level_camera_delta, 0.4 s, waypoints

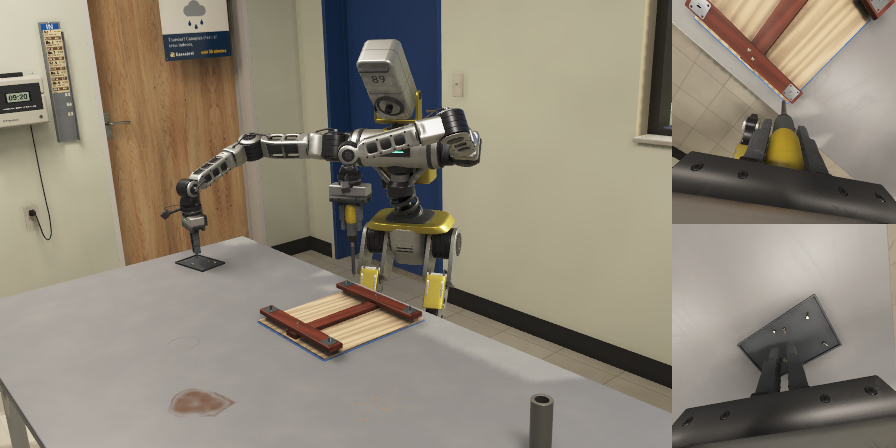R -501 715 2183, 2 100 -1, -48 2 88, 10. L 16 568 1880, 0 100 -1, -93 0 38, 34. Base. Camera 1529, -1 29 96, 100 5 0

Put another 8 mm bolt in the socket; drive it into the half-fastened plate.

R495513504501503502500 L500499500500500500466 B500500500
